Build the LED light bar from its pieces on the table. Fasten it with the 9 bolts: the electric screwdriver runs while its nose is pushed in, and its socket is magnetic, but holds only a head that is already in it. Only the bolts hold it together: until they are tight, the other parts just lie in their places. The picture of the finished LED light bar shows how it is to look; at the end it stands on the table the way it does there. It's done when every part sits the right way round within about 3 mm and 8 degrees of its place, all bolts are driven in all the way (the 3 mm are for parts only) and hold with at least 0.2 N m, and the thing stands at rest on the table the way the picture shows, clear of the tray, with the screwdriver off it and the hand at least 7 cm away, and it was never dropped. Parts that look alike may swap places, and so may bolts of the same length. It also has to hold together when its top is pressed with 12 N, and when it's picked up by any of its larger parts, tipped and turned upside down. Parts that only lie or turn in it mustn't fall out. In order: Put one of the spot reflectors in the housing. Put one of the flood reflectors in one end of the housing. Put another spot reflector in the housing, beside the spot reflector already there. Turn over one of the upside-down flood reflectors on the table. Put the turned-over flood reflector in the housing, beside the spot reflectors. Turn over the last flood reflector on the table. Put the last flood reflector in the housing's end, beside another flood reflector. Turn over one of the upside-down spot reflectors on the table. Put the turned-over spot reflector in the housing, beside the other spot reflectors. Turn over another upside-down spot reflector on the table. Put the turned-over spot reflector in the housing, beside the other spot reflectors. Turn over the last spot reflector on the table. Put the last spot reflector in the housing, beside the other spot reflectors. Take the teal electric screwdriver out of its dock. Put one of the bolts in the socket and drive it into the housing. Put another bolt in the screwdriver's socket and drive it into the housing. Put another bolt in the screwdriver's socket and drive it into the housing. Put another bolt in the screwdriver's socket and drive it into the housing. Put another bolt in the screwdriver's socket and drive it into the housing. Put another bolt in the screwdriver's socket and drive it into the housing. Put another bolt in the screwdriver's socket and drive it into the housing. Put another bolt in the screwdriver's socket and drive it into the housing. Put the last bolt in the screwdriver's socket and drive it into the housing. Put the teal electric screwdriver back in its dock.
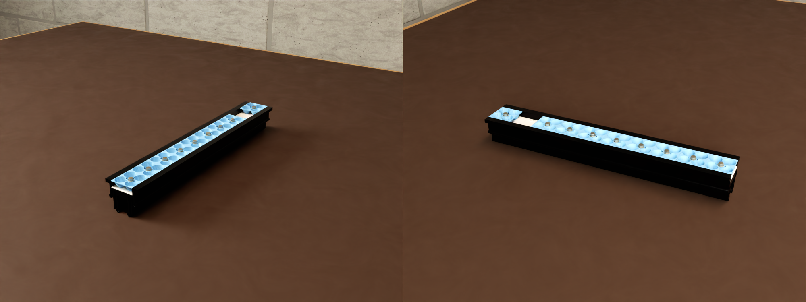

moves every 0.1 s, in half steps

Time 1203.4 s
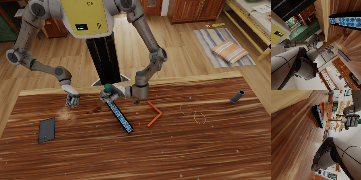C556 R392701350476555420596500471000t519545622i520557623m507548572r489545564e302660428 L447662341423503437563496423000t522436616i522459573m506461572r490463566e536669431

R521494514480490504500 L408450508502504499500
R521494512480492504500 L405458511500506500500
R519494513482492504500 L402468516500506500500e461500458
R521492514482490504500 L400476517500504500500
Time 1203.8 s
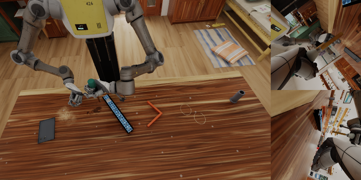C556 R397700352479543412597500477000t519545622i520557623m507548572r489545564e304664432 L427654343420503440560496420000t522436616i522459573m506460573r490463566e529669422

R521494514482490502500 L398486516500504500500
R521494512482490502500 L395494514501506497500
R521494512482492502500 L400500515501506497500
R522492510482492502500t500504498 L406504513500506500500
